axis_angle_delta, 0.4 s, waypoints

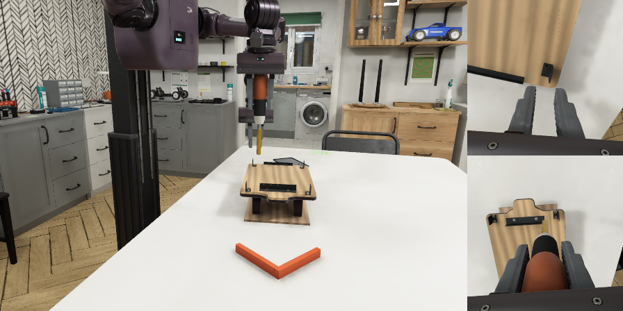R 507 -263 313, 0 -1 -100, -95 -30 0, 35. L 410 -20 158, 0 1 -100, -91 -41 0, 20. Base. Camera 778 -1045 395, -39 89 -25, 92 40 1

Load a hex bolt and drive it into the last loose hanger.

right position: 0.0 0.0 0.1; gripper: 0.0
left position: 0.9 3.5 0.2; rotation: 0.00 0.01 1.00 24.9; gripper: 2.0
base: 0.0 0.0 0.0
